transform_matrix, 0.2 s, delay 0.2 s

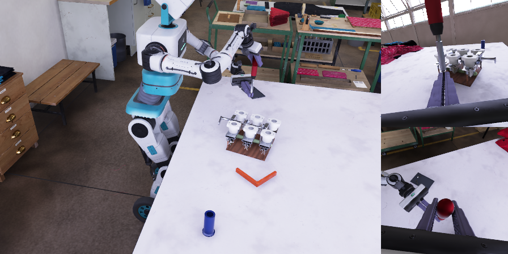R 538 51 330, 35 51 -79, 82 -57 0, 34. L 527 47 143, 41 -90 -16, -91 -41 1, 4. Base. Camera 501 -1699 1041, -15 82 -55, 98 19 2
right matrix: 0.447 0.822 0.354 0.538 0.646 -0.570 0.507 0.051 0.618 0.002 -0.786 0.330; gripper: 0.034
left matrix: 0.072 -0.911 0.407 0.527 -0.144 -0.413 -0.899 0.047 0.987 0.006 -0.161 0.143; gripper: 0.004
base: 0.000 0.000 0.000

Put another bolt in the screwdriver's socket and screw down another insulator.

right matrix: 0.447 0.821 0.354 0.538 0.648 -0.570 0.505 0.050 0.617 0.004 -0.787 0.330; gripper: 0.000
left matrix: 0.069 -0.911 0.406 0.527 -0.140 -0.412 -0.900 0.045 0.988 0.006 -0.156 0.146; gripper: 0.000
